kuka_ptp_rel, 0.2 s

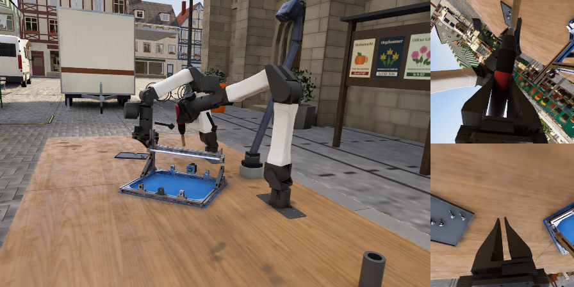R joints 3 12 105 59 84 -20, 353 -281 55, 5 11 -99, -40 91 9, 10. L joints 66 -2 115 -6 103 34, 273 -135 223, 59 -75 -28, 59 65 -48, 31. Camera 655 1112 408, -39 -90 -21, -92 39 5

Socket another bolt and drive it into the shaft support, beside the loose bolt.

R: PTP_REL {A1 -5.11, A2 3.96, A3 -3.56, A4 1.07, A5 2.60, A6 -4.99}
L: PTP_REL {A1 -3.01, A2 7.24, A3 -3.49, A4 -5.48, A5 -4.69, A6 4.22}
L: GRIP(21.0)
